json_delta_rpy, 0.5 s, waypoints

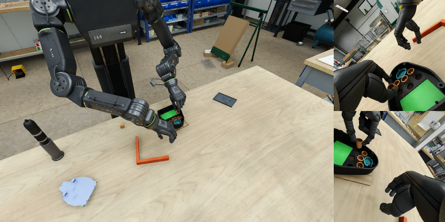R 562 40 44, 0 0 -100, 43 90 0, 24, tips 12 21 105, 18 58 105, 3 58 105, -11 58 103, -23 59 92. L 456 160 62, 17 1 -99, -98 -4 -17, 4, tips 13 -28 104, 13 -53 105, 5 -37 56, -8 -35 50, -18 -34 45. Base. Camera 943 -160 617, -63 34 -70, 49 87 -1

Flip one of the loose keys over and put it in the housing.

{"right": {"position": {"x": 0.1, "y": 0.1, "z": -0.1}, "thumb": {"thumb_x": 0.0, "thumb_y": 0.1, "thumb_z": 0.0}, "index": {"index_x": 0.2, "index_y": 0.5, "index_z": 0.0}, "little": {"little_x": -0.1, "little_y": -0.6, "little_z": 0.0}}, "left": {"position": {"x": 5.1, "y": 2.8, "z": -17.7}, "rotation": {"roll": -9.8, "pitch": 4.9, "yaw": -1.8}, "grip": 0.00, "thumb": {"thumb_x": 0.8, "thumb_y": -4.6, "thumb_z": -1.1}, "index": {"index_x": 0.6, "index_y": 5.7, "index_z": -1.9}, "middle": {"middle_x": -0.1, "middle_y": 0.0, "middle_z": 0.0}, "ring": {"ring_x": -0.1, "ring_y": -0.1, "ring_z": 0.0}, "little": {"little_x": 0.2, "little_y": 0.0, "little_z": -0.1}}, "base": {"forward": 0.0, "left": -0.2, "turn_left": 0.0}}
